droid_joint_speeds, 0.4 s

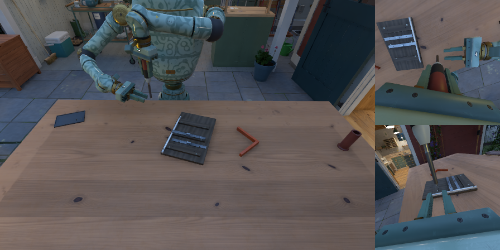R joints 28 53 -44 109 -66 39 -88, 444 -112 154, 26 94 -22, 96 -27 0, 24. L joints 103 -2 -81 78 136 -124 -93, 458 -72 298, 0 -1 -100, -60 -80 1, 32. Torso joints 308. Base. Camera 1191 106 690, -72 0 -69, -1 100 1

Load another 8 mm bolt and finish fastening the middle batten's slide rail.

[0.56, 0.51, -0.36, 0.20, -0.68, 0.27, 0.84, 0.79, -0.17, 0.46, 0.00, 0.22, -0.16, 0.04, -0.06, 0.80, 0.000, 0.000, 0.000, 0.000]
